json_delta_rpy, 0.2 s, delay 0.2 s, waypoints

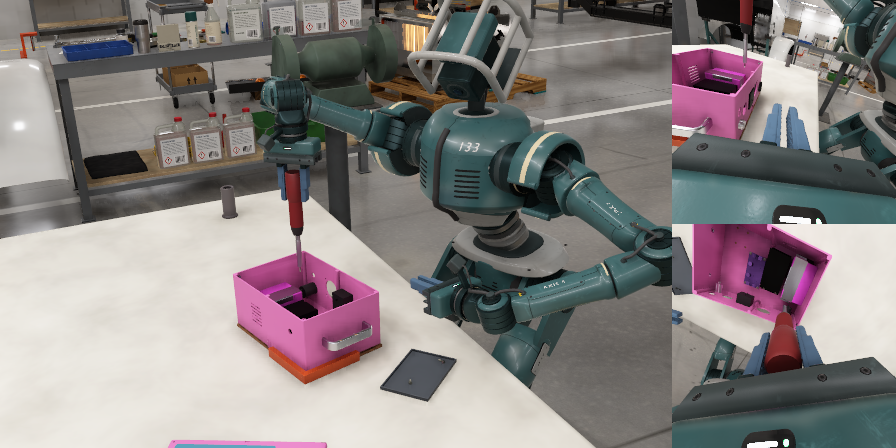R 453 -126 286, 2 1 -100, 50 -87 0, 34. L 351 135 135, -9 -99 -9, -100 9 0, 9. Base. Camera 1348 1114 833, -58 -72 -38, -76 64 -5

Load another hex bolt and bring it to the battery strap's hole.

{"right": {"position": {"x": 0.0, "y": 0.0, "z": -60.0}, "rotation": {"roll": -0.3, "pitch": 0.3, "yaw": -0.3}, "grip": 0.00}, "left": {"position": {"x": -0.2, "y": -0.1, "z": 0.1}, "rotation": {"roll": -0.1, "pitch": 0.0, "yaw": 0.0}, "grip": 0.09}, "base": {"forward": 0.0, "left": 0.1, "turn_left": 0.0}}
